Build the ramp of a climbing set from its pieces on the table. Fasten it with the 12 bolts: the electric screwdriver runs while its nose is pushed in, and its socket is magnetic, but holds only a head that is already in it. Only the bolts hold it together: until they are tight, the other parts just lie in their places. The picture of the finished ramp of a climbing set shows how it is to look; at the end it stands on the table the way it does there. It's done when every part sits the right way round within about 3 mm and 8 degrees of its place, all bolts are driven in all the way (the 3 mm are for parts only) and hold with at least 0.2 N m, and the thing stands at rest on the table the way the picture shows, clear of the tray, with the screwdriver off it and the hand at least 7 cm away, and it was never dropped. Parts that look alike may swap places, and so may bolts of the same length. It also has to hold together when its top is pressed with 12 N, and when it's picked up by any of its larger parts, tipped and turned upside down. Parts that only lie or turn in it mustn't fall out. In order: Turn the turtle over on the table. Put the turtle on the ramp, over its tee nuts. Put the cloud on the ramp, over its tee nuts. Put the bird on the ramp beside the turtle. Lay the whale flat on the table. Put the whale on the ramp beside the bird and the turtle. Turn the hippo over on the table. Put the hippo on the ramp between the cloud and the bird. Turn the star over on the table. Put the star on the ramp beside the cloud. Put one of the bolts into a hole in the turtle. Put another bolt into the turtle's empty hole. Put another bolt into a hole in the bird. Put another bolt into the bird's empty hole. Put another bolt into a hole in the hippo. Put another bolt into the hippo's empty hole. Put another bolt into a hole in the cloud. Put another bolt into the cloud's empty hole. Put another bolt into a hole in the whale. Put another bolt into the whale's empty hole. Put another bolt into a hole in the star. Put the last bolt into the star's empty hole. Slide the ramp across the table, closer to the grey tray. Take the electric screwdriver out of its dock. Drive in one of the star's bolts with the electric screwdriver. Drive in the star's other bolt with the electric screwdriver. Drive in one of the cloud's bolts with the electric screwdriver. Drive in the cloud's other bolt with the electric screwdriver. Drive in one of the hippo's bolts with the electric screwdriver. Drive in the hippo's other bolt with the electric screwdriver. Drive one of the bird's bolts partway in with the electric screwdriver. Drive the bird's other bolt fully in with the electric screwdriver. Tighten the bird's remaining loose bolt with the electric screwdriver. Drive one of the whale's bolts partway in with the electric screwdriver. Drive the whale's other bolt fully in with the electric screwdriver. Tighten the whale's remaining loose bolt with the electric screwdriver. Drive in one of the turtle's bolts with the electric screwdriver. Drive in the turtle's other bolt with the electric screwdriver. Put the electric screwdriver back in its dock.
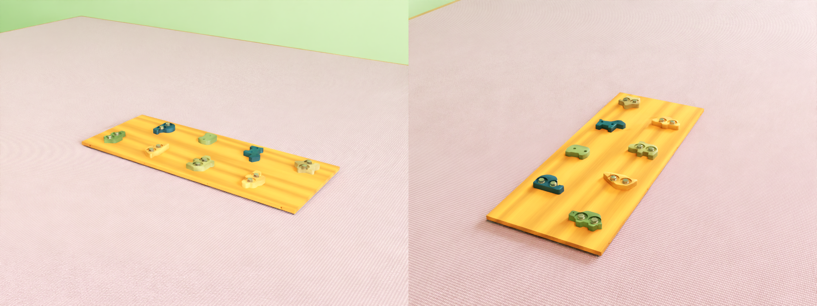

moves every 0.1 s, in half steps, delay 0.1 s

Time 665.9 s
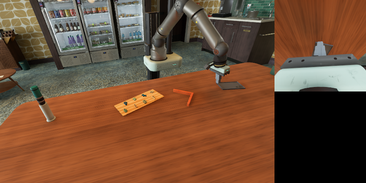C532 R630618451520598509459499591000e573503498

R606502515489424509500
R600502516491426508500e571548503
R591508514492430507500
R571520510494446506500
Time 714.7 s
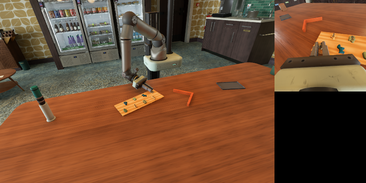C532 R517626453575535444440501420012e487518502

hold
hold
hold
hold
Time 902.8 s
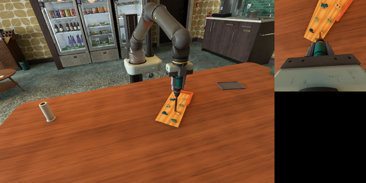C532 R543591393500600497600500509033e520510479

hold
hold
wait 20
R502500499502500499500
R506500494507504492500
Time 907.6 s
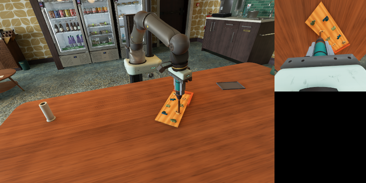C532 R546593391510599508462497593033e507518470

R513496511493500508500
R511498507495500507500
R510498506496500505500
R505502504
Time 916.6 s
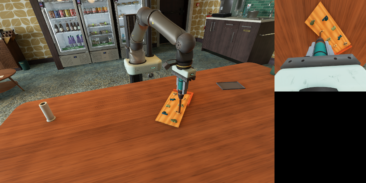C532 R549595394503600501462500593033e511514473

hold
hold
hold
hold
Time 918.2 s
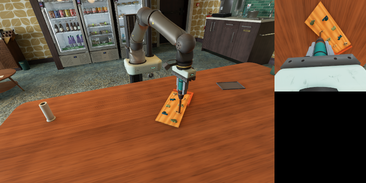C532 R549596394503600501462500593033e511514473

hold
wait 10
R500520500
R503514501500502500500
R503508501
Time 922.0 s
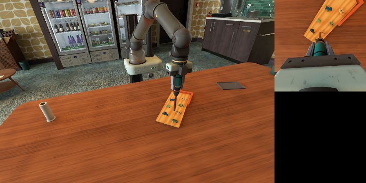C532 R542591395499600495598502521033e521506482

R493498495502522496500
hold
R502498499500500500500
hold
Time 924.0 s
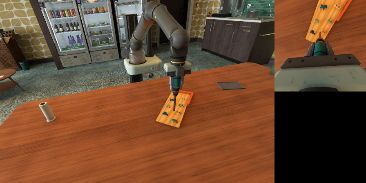C532 R541591394501600497600499507033e521508480

hold
hold
hold
hold
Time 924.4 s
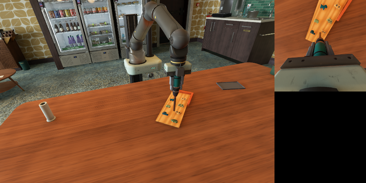C532 R541591394501600497600499507033e521508480

hold
R503500501501502495500
R507504500504506486500
R506508499504506486500
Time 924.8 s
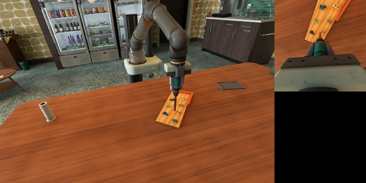C532 R542591394502600498600498506033e520508480

R504510500502502492500
R503508501501498497500
R503506501500496500500
R503502501500494500500
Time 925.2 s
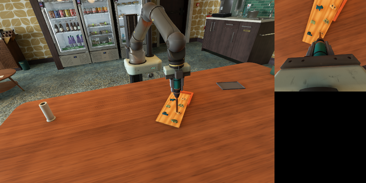C532 R543593394509600499599491504033e518509479

R503502501500490500500
R503502501499482498500
R504502502497470499500
R504502502496450498500
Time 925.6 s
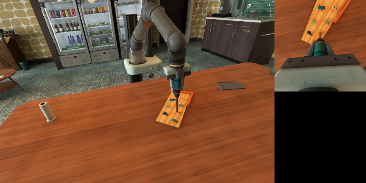C532 R543593394509600500598491516033e518509478

R503502501496432498500
R500502500495422496500
R501502502495418496500
R501502502494418497500
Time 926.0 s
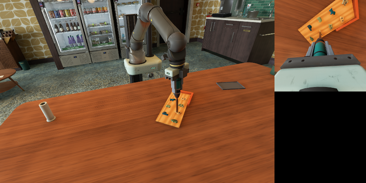C532 R543593394510600500577492564033e515509477

R501502502494418497500
R501502502496430498500
R504500502497448499500
R509498504497470506500
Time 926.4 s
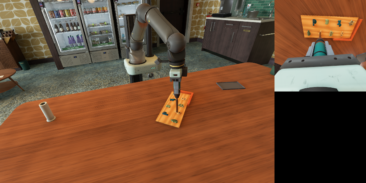C532 R543594394510599501535495593033e510510476

R515498505497488511500
R512498505499498510500
R506500503
R503500501
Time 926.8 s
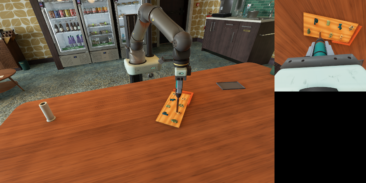C532 R546594395503600500522500598033e513510477

R501500502500500500500
R501500502
hold
hold
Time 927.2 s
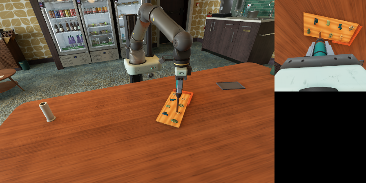C532 R546594395503600499522500598033e514510477

R500500500
hold
hold
hold
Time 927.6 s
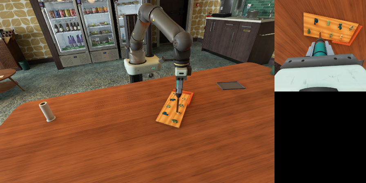C532 R546594395503600499522500598033e514510477

hold
hold
hold
hold
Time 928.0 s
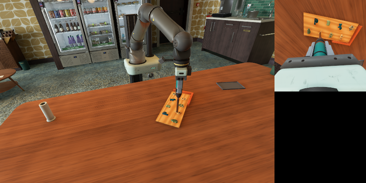C532 R546594395503600499522500598033e514510477

hold
hold
hold
hold
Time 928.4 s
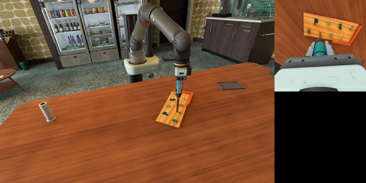C532 R546594395503600499522500598033e514510477

hold
hold
hold
hold
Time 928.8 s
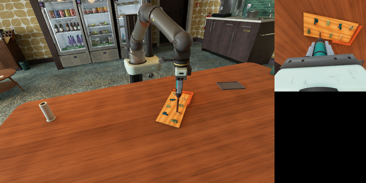C532 R546594395503600499522500598033e514510477

hold
hold
hold
hold
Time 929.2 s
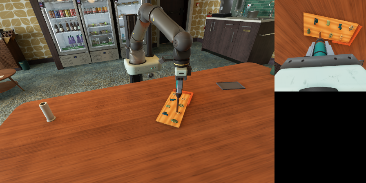C532 R546594395503600499522500598033e514510477

R500502500
R500506500
R500508500502502499500
R500510500
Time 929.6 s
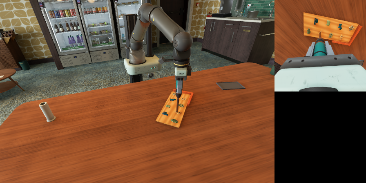C532 R546594395503600499522500597033e514510477

R500510500
hold
R500510500
hold
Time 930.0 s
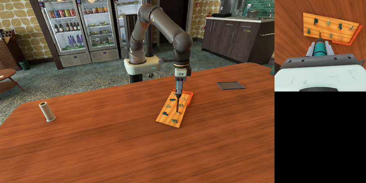C532 R546595395503600500523500597033e514510476

R500512500
R501512502
R501512502
R500514500
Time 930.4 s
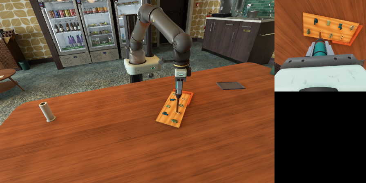C532 R546595395503600500523500597033e514510476

R500516500
R500518500
R500520500
R500522500
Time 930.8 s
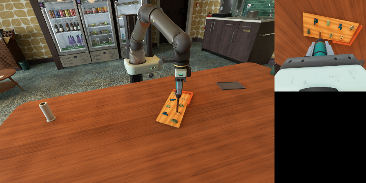C532 R546595395503600500523500597033e514511476

hold
hold
R500522500
hold
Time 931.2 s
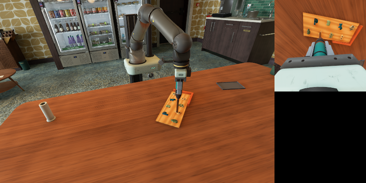C532 R546595395503600500523500597033e514511476

hold
hold
hold
hold
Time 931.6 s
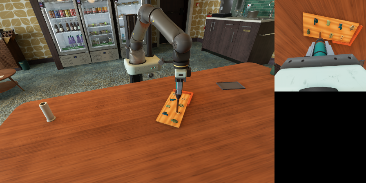C532 R546595395503600500523499597033e514511476

hold
hold
hold
hold
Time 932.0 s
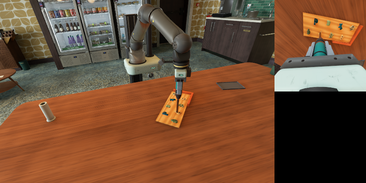C532 R546596395503600500523500597033e514511476

hold
hold
hold
hold
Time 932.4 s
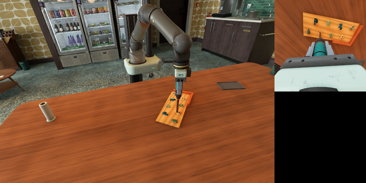C532 R546596395503600500523499597033e514511476

hold
hold
hold
hold
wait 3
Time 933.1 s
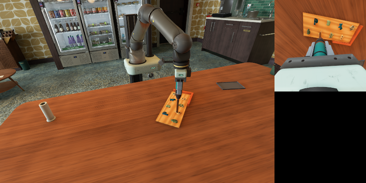C532 R546596395503600500523499597033e514511476

hold
hold
hold
hold
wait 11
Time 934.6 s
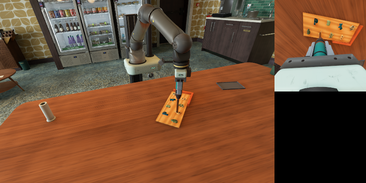C532 R546596395503600500523499597033e514511476

hold
hold
hold
hold
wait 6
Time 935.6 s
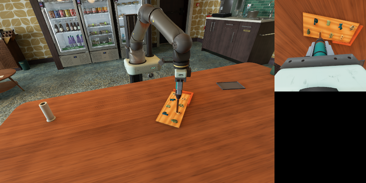C532 R546596395503600500523499597033e514511476

hold
hold
hold
hold
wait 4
